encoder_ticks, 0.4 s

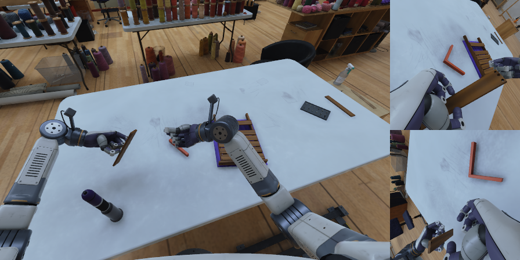R joints 23 12 -32 108 52 -68 117, 505 89 235, 0 100 -1, 50 0 -86, 27, tips 16 18 107, 16 76 107, 6 44 74, -10 40 66, -21 39 59. L joints 18 38 -6 84 97 -89 21, 480 243 171, -52 -78 -34, -83 37 42, 15, tips 17 -26 107, 17 -67 108, 6 -45 62, -10 -43 56, -22 -42 51. Torso joints 736. Base. Head -3 49. Camera 128 -4 684, 65 -3 -76, -5 -100 0
2310,2183,1680,3281,2635,1279,3378,27,16,18,107,16,76,107,6,44,74,-10,40,66,-21,39,59,2256,2484,1980,3005,3146,1030,2282,15,17,-26,107,17,-67,108,6,-45,62,-10,-43,56,-22,-42,51,736,0,0,2048,2018,2610

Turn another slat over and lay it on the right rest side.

2307,2181,1682,3281,2635,1283,3378,27,16,18,106,16,76,107,6,44,74,-10,40,65,-21,39,59,2195,2464,1985,3142,3109,1133,2626,0,17,-35,103,19,-57,103,6,-45,63,-10,-43,56,-21,-41,52,736,0,0,2048,2018,2610
